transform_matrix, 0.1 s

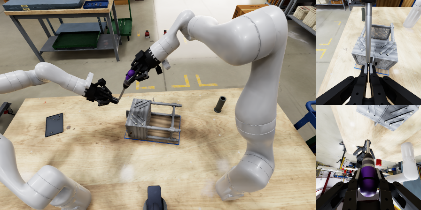R 471 74 357, -9 76 -65, -97 -22 -11, 33. L 470 185 203, 0 -78 -62, -100 0 1, 2. Camera -84 -5 821, 63 -4 -77, -7 -100 0
right matrix: 0.225 -0.970 -0.094 0.471 -0.615 -0.217 0.758 0.074 -0.756 -0.113 -0.645 0.357; gripper: 0.033
left matrix: 0.004 -1.000 -0.004 0.470 -0.620 0.000 -0.785 0.185 0.785 0.006 -0.620 0.203; gripper: 0.002

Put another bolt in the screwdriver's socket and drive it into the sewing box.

right matrix: 0.224 -0.970 -0.096 0.470 -0.613 -0.217 0.760 0.074 -0.758 -0.112 -0.643 0.359; gripper: 0.022
left matrix: 0.004 -1.000 -0.003 0.470 -0.617 0.000 -0.787 0.185 0.787 0.005 -0.617 0.204
